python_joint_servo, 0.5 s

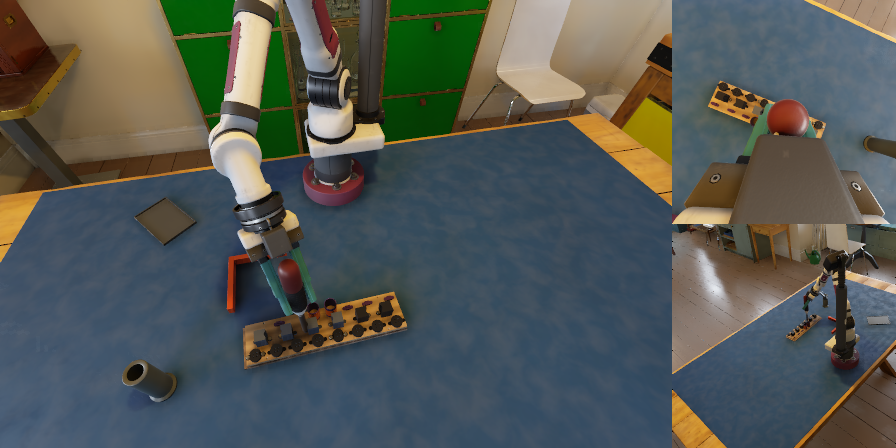R joints 29 21 117 42 35 -101, 422 -126 164, 49 18 -85, 34 -94 0, 31. Camera 654 -95 614, -63 9 -77, 18 98 -3
arm.servo_j([0.512, 0.373, 2.034, 0.737, 0.618, -1.758])
arm.gripper.move(0.031)

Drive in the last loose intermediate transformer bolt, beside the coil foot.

arm.servo_j([0.514, 0.373, 2.035, 0.753, 0.623, -1.774])
arm.gripper.move(0.001)
